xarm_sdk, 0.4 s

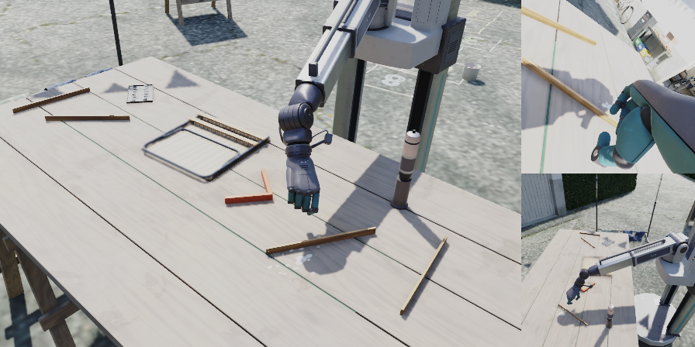R 765 329 67, 7 0 -100, 58 81 4, 15, tips 17 24 104, 17 71 105, 6 37 87, -9 31 78, -18 32 70. Base. Camera 1576 922 853, -61 -56 -56, -68 73 1
arm.set_servo_cartesian([765.4, 328.8, 66.9, 177.7, 3.4, 144.4])
arm.set_gripper_position(137)
arm.move_thumb(16.7, 23.8, 104.2)
arm.move_index(17.4, 71.1, 105.3)
arm.move_middle(6.2, 36.6, 86.7)
arm.move_ring(-8.7, 31.1, 78.0)
arm.move_little(-18.2, 31.9, 70.0)
base.move(0.0, 0.0, 0.0)

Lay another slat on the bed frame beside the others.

arm.set_servo_cartesian([761.6, 386.7, 67.6, 177.5, 3.2, 148.5])
arm.set_gripper_position(135)
arm.move_thumb(16.6, 23.6, 104.2)
arm.move_index(17.1, 70.8, 105.2)
arm.move_middle(6.1, 36.6, 86.9)
arm.move_ring(-8.4, 30.5, 77.1)
arm.move_little(-18.1, 32.0, 70.5)
base.move(0.1, 0.0, 0.0)
